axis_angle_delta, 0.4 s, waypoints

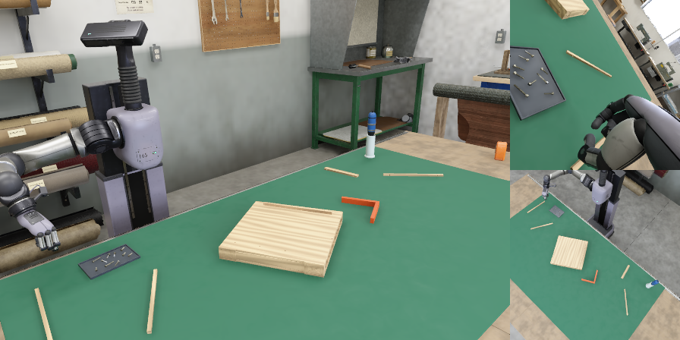R 426 -427 96, 0 0 -100, 94 35 0, 3, tips 14 28 90, 15 51 92, 6 37 62, -8 34 55. Base. Camera 1487 -536 654, -74 56 -37, 62 79 -4

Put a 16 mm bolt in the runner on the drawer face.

position: 0.5 0.5 0.1; rotation: 0.14 -0.06 0.99 0.5; gripper: 0.5; thumb: 0.0 0.0 0.0; index: 0.0 0.0 0.0; middle: 0.0 0.0 0.0; ring: 0.0 0.0 0.0
base: 0.0 0.0 0.0
